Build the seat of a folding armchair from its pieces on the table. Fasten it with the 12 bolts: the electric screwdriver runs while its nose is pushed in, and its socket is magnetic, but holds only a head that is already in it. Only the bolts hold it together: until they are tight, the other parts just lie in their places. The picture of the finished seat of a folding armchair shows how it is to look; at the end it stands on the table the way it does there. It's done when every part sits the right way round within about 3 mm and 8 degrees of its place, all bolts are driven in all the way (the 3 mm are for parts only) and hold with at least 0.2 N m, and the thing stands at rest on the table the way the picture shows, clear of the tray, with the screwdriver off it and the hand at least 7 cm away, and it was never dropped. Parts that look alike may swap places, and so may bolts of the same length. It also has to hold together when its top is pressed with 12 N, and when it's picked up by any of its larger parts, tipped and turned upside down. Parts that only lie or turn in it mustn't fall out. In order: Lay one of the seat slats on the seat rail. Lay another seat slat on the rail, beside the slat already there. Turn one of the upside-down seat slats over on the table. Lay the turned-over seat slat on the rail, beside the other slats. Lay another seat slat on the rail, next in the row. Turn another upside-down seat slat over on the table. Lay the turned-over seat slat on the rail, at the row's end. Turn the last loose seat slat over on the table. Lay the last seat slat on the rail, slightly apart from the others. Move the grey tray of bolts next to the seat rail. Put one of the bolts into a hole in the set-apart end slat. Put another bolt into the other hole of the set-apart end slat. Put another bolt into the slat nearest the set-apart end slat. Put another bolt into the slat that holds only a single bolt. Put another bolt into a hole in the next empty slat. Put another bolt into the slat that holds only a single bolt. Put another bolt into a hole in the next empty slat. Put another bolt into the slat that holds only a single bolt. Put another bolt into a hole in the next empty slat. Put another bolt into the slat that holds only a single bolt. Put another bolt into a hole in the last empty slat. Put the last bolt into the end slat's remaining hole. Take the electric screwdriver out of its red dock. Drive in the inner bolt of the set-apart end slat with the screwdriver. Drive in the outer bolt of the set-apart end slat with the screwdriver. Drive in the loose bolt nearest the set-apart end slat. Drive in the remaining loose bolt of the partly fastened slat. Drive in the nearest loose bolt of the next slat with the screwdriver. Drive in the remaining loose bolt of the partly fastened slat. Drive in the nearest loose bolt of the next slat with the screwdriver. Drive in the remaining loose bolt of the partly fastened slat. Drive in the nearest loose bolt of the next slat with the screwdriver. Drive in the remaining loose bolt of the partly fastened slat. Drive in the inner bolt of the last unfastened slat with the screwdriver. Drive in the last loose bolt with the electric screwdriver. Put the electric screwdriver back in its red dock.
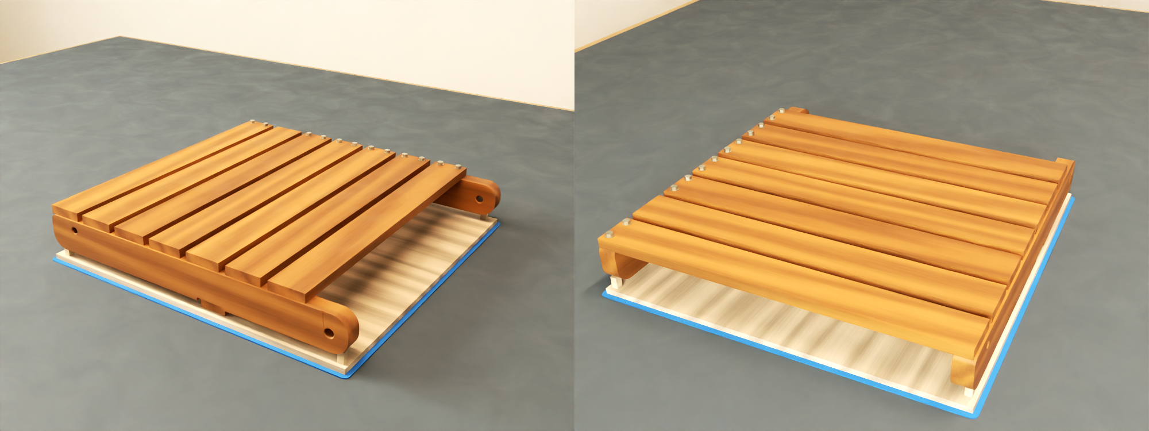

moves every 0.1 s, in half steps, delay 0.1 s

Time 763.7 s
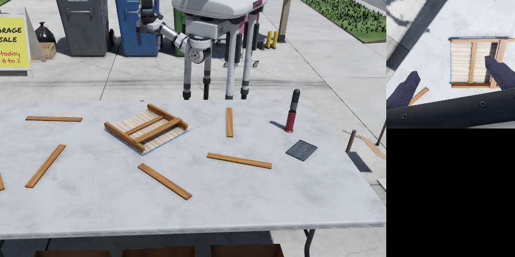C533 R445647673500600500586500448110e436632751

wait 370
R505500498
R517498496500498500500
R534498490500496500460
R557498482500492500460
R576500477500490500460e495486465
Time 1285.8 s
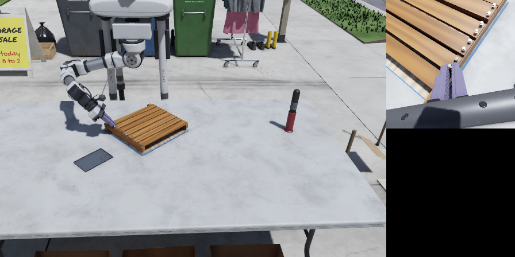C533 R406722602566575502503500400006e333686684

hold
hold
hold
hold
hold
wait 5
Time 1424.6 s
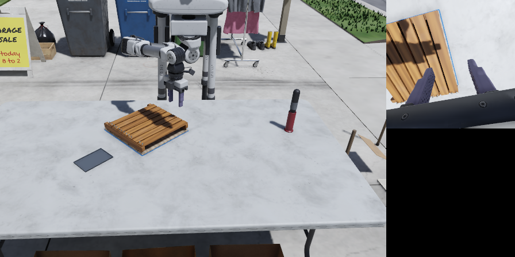C533 R489685597499600500572500431056e427640659

R601472517
R604478516
R605480517
R605482519
R603482518
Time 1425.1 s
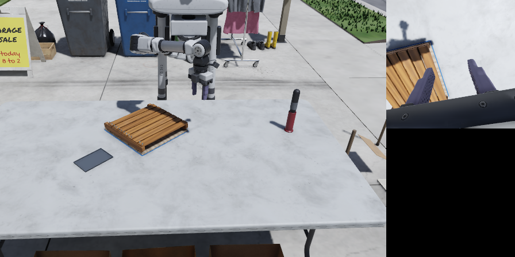C533 R516678601499600500572500431056e442633646

R602482520e571474462
R600486519
R599492521e573496458
R602492520e578514452
R605490519
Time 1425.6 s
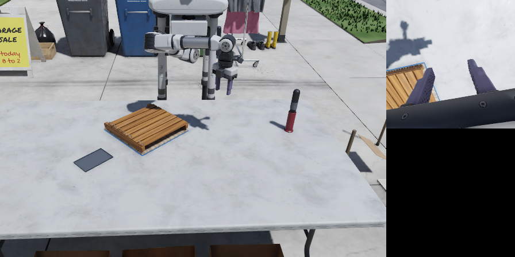C533 R544675607499600500572500431056e462630635

R606490521
R605490523
R604492521
R605494519
R604496521
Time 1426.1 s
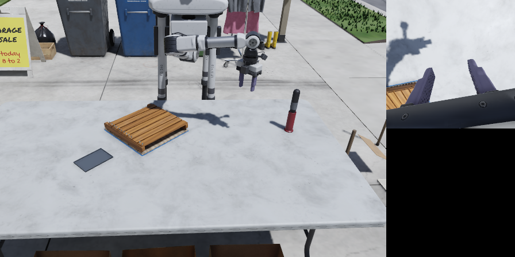C533 R572672612499600500572501431056e487628629

R605496523
R605498523
R608502522
R608504520
R607506518
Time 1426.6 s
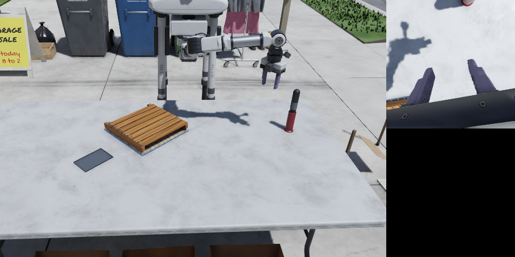C533 R601672618499600500572501431056e516629630

R604508516
R601508517
R586512516
R568514513
R545512507
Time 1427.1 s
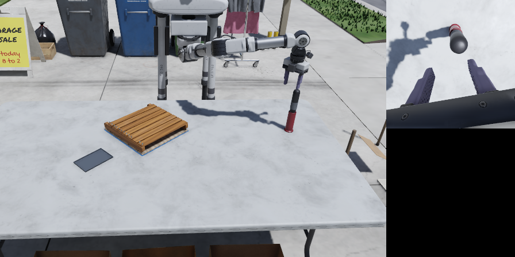C533 R625674623499600500572501431056e538633638

R524510503
R510506502
hold
hold
hold
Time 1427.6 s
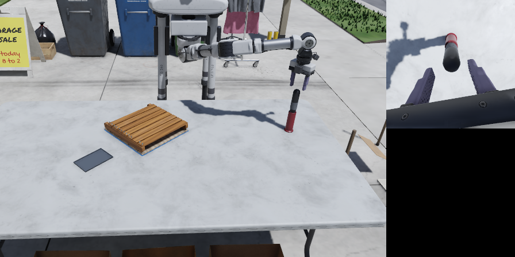C533 R631676624499600500572500431056e544635641

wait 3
R501502498
R501504498
R501516498
R501528498
R502544496
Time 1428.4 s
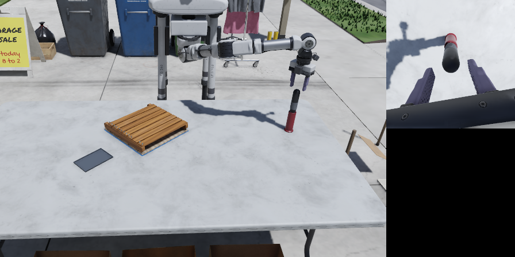C533 R631677624500600500572500431056e544635641

R500556496
R499562497
R498560499
R500550500
R500536500
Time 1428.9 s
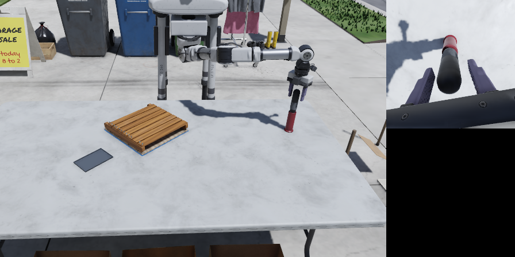C533 R631692623499600500572500431056e543642637

R499522502
R499514502
hold
hold
R500500500500500500464
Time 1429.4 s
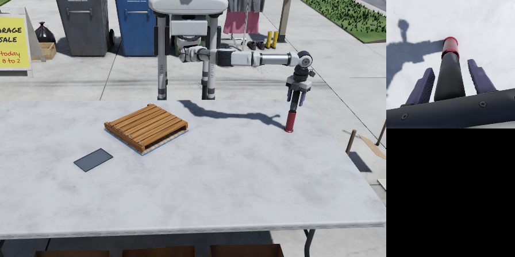C533 R631698624500600500572500431056e542644636

hold
hold
hold
hold
hold
hold
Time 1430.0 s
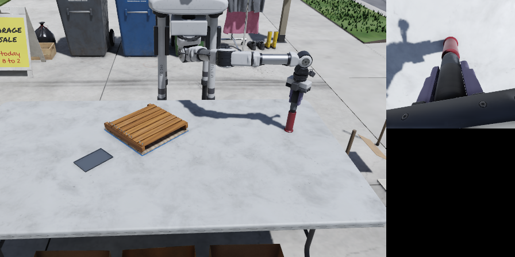C533 R631698624500600500572500431034e542644636

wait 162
R500498500
R503492499
R503482499
R500464500
R497444501
R497426501
